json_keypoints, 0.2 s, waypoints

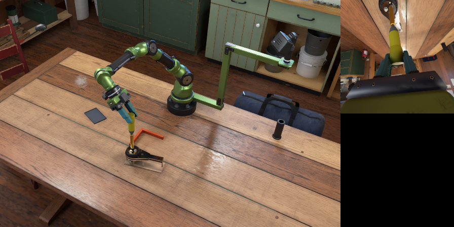R 491 -6 283, 0 65 -76, -100 0 0, 34. Camera 1486 705 1348, -67 -35 -65, -49 87 3
{"arm": {"points": [490.7, -83.5, 374.6, 518.0, -5.6, 283.3, 463.6, -5.6, 283.2]}}

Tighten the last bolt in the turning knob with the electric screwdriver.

{"arm": {"points": [490.9, -83.1, 370.9, 513.3, -5.6, 279.3, 468.4, -5.6, 279.3]}}
